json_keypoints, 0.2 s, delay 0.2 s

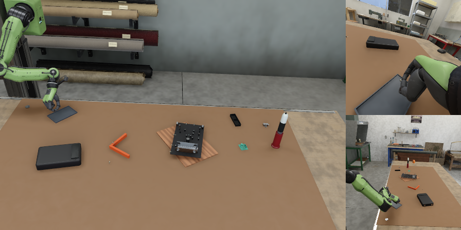R 328 -512 803, 28 -22 -93, -33 -93 12, 0, tips 18 39 106, 19 51 108, 7 45 63, -10 43 56. Base. Camera 1004 -2018 1953, 1 80 -60, 100 3 4
{"arm": {"points": [294.1, -485.2, 914.9, 331.6, -502.4, 801.8, 324.9, -521.1, 804.2], "thumb": [17.7, 38.7, 105.9], "index": [19.2, 51.3, 107.7], "middle": [6.7, 44.8, 62.5], "ring": [-9.9, 42.9, 55.5]}, "base": [0.0, 0.0, 0.000]}

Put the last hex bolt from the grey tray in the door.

{"arm": {"points": [365.7, -542.0, 950.5, 387.5, -563.2, 834.0, 382.3, -582.0, 838.1], "thumb": [18.6, 44.7, 102.8], "index": [20.2, 46.2, 104.7], "middle": [6.7, 44.6, 63.2], "ring": [-9.9, 42.1, 56.1]}, "base": [-0.1, 0.0, 0.000]}
